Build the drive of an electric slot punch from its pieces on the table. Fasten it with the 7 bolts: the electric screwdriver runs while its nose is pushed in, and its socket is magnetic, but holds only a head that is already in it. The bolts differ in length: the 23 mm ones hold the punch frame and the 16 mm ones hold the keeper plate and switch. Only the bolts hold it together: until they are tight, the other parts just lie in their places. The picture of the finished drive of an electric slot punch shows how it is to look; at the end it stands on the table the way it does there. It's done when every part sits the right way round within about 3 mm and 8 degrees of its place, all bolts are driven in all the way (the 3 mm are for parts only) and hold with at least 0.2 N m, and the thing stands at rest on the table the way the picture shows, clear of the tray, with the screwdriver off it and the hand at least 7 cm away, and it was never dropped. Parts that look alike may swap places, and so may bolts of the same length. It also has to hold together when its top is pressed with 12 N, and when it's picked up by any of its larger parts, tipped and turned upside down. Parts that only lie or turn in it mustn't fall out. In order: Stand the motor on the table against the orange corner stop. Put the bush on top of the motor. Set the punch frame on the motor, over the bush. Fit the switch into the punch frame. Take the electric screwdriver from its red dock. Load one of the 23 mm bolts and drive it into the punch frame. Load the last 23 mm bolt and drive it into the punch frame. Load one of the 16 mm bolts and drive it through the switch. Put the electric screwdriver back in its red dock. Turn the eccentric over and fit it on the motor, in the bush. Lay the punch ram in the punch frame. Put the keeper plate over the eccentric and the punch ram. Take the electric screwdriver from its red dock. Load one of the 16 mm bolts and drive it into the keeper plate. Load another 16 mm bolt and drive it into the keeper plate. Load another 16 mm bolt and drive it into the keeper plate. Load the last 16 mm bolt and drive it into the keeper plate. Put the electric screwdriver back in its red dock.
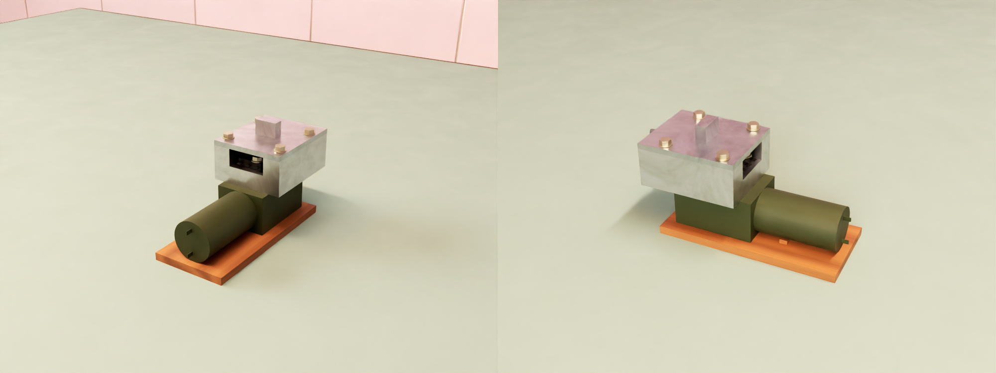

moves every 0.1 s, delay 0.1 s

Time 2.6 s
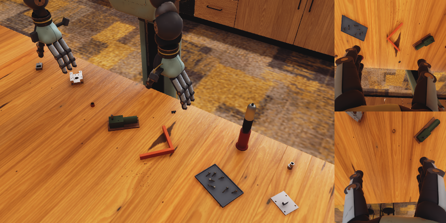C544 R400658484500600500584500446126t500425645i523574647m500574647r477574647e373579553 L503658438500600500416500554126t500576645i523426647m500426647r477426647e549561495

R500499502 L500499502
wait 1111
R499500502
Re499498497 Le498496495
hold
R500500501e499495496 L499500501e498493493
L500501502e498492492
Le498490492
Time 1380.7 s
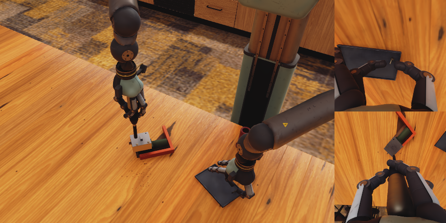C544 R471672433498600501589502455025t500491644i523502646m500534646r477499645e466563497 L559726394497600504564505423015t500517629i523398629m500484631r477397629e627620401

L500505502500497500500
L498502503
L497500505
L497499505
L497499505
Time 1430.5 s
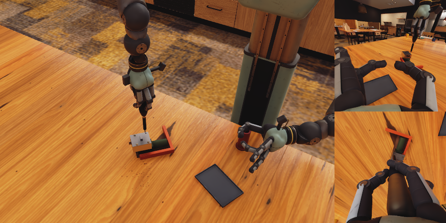C544 R479675447499600502559502419025t500491644i523502646m500534646r477499645e462566507 L559684412401500488488500599015t500518629i523403634m500485631r477398629e676653475

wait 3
Li500496497
hold
hold
Li500496496
hold
Li500496497
hold
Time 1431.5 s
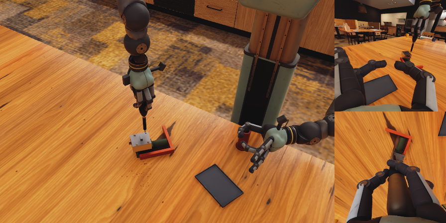C544 R479675447499600502559502419025t500491644i523502646m500534646r477499645e462566506 L559684412401500488488500599015t500518629i523401632m500485631r477398629e676653475

hold
hold
hold
hold
hold
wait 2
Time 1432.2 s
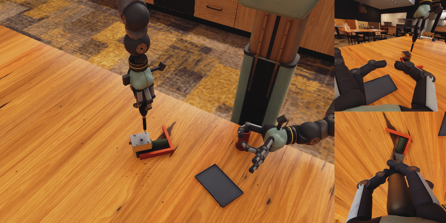C544 R479675447499600502559502419025t500491644i523502646m500534646r477499645e462566506 L559684412401500488488500599015t500518629i523397629m500485631r477398629e676653475

hold
hold
hold
hold
hold
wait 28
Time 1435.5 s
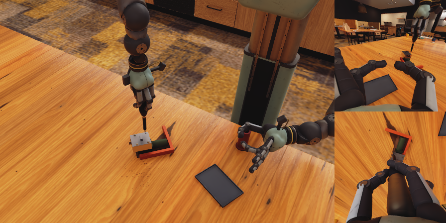C544 R479675447499600502559502419025t500491644i523502646m500534646r477499645e462566506 L559684412401500488488500599015t500518629i523397629m500485631r477398629e676653475

hold
hold
hold
hold
hold
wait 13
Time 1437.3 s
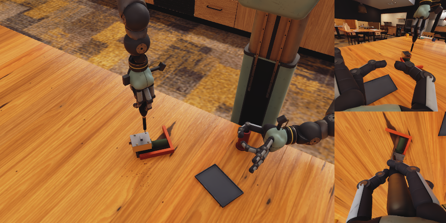C544 R479675447499600502559502419025t500491644i523502646m500534646r477499645e462566506 L559684412401500488488500599015t500518629i523397629m500485631r477398629e676653475

hold
hold
hold
hold
hold
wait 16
